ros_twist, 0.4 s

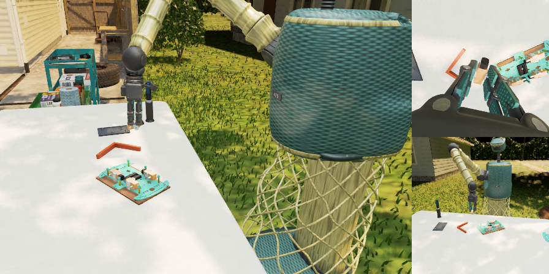R 676 -228 173, 5 0 -100, 20 98 1, 25. Base. Camera 777 937 599, -29 -87 -40, -95 31 3

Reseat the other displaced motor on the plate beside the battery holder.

twist: {linear: {x: 0.010, y: 0.074, z: 0.005}, angular: {x: -0.08, y: -0.20, z: -0.53}}
gripper: {position: 0.015}
cmd_vel: {linear: {x: 0.000, y: 0.000}, angular: {z: 0.000}}
